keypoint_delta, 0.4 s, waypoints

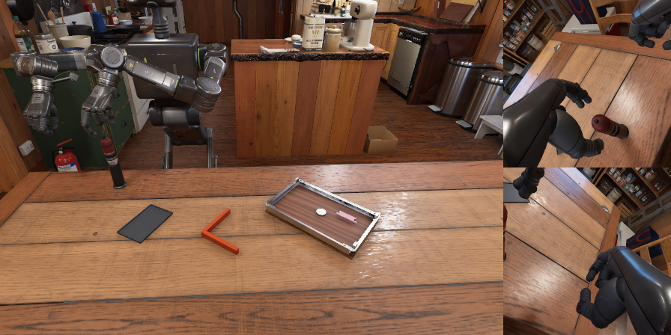R -686 454 918, 0 100 0, 5 0 -100, 4, tips 18 33 106, 18 61 107, 7 44 74, -10 40 66, -21 39 60. L -497 416 894, -1 100 9, 47 -7 88, 62, tips 15 -8 124, 24 -85 125, 6 -85 125, -10 -40 66, -21 -39 59. Base. Camera 658, 0 54 84, 100 0 0

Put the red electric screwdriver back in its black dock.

done
